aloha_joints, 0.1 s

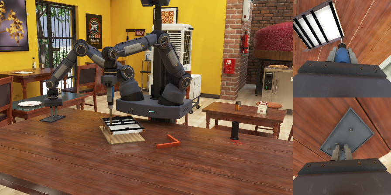R joints 29 46 -39 85 24 41 60, 345 -588 15, -1 0 -100, 76 -64 0, 15. L joints -29 52 -7 60 -13 76 -43, 568 10 240, 0 -1 -100, 94 34 0, 34. Torso joints 506. Base. Camera 1743 776 535, -88 -42 -20, -44 90 2
[-0.498, 0.913, -0.129, 1.039, -0.220, 1.334, -0.751, 0.31, 0.506, 0.811, -0.685, 1.477, 0.419, 0.715, 1.042, 0.14, 0.506, 0.000, 0.000, 0.000]

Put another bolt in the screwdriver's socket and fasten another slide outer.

[-0.499, 0.912, -0.129, 1.038, -0.220, 1.336, -0.751, 0.22, 0.506, 0.812, -0.685, 1.477, 0.419, 0.715, 1.042, 0.19, 0.506, 0.000, 0.000, 0.000]
